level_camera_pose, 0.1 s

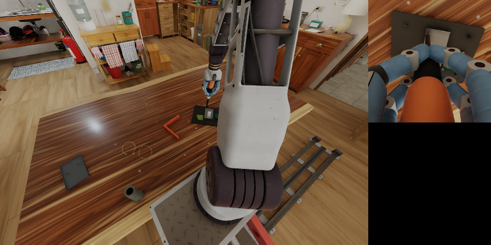R 157 456 627, 1 100 -1, 100 -1 2, 0, tips 20 -6 145, 18 5 146, -18 4 145, -18 -9 146. Base. Head -34 50. Camera 1379, 0 77 64, 100 0 0
R539614407501600499600499502000t500500500i500500500m500500500r500500500 B500500500 E500500

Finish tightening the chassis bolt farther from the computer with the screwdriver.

R539614408501600499600499502000t498509496i500484492m500485492r500515493
